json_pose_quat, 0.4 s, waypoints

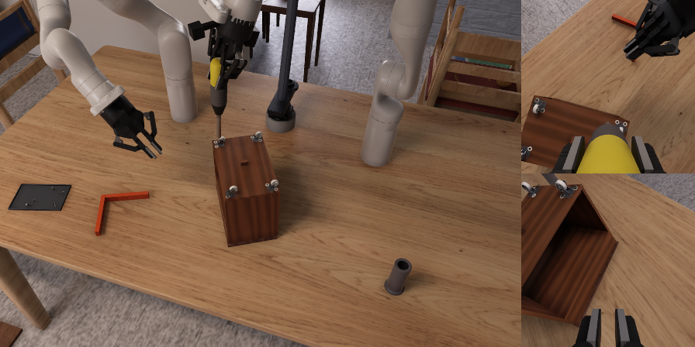R 451 -208 214, 13 71 -69, 77 -51 -38, 11. L 388 -41 424, 19 -29 -94, -69 -72 8, 37. Camera 1150 309 967, -67 -22 -71, -32 95 1
{"right": {"position": [0.451, -0.208, 0.214], "rotation": [0.324, -0.839, -0.375, -0.225], "gripper": 0.011}, "left": {"position": [0.388, -0.041, 0.424], "rotation": [0.103, 0.916, -0.361, 0.144], "gripper": 0.037}}

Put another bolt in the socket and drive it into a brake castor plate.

{"right": {"position": [0.470, -0.297, 0.184], "rotation": [0.267, -0.928, -0.230, -0.120]}, "left": {"position": [0.365, -0.072, 0.402], "rotation": [0.074, 0.885, -0.439, 0.137], "gripper": 0.025}}
